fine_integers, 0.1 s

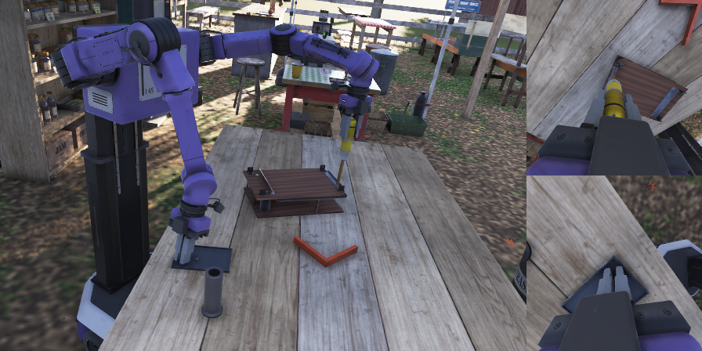R 450 -261 18, -1 -26 -97, -100 3 0, 9. L 638 302 263, 1 -3 -100, -48 -88 2, 34. Base. Camera 1014 -883 685, -44 78 -45, 84 53 10
45010,-26135,1824,20514,-21073,2722,902,63818,30168,26337,30204,-7751,293,3364,0,0,0

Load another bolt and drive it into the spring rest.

45032,-26130,1811,20510,-21073,2721,951,63931,30054,25720,30279,-7781,202,40,-2,-3,3
